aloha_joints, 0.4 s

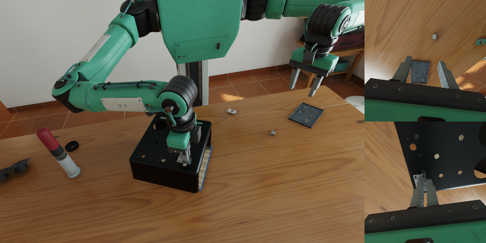R joints 71 35 -68 98 76 -102 -6, 603 -161 164, 0 1 -100, -90 44 1, 7. L joints 88 58 -82 123 -87 96 5, 474 256 231, 0 0 -100, -86 -50 0, 54. Torso joints 607. Camera 964 -194 624, -74 7 -67, 16 98 -8
[1.541, 1.020, -1.432, 2.155, -1.525, 1.670, 0.092, 0.49, 1.236, 0.607, -1.193, 1.705, 1.323, -1.772, -0.097, 0.06, 0.607]

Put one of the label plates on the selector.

[1.541, 1.020, -1.432, 2.154, -1.526, 1.670, 0.092, 0.49, 1.207, 0.611, -1.203, 1.707, 1.296, -1.741, -0.098, 0.00, 0.607]
